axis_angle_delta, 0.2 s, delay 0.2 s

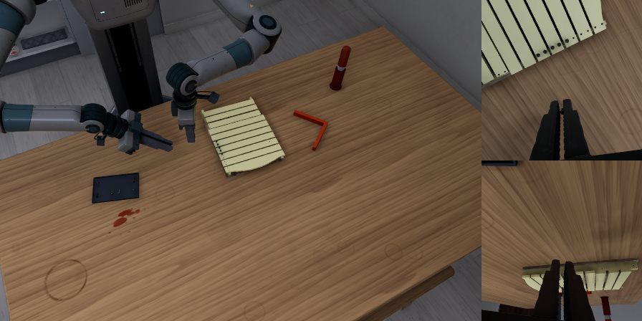R 564 -37 75, 22 71 -67, -91 39 11, 8. L 586 39 105, 0 0 -100, 92 -40 0, 6. Base. Camera 1363 -198 1133, -50 27 -82, 46 89 2

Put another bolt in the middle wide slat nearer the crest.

right position: 1.1 -6.7 -1.0; rotation: -0.24 0.87 -0.43 32.5; gripper: 0.9
left position: 4.8 6.9 -1.5; rotation: 0.00 0.00 -1.00 21.8; gripper: 0.4
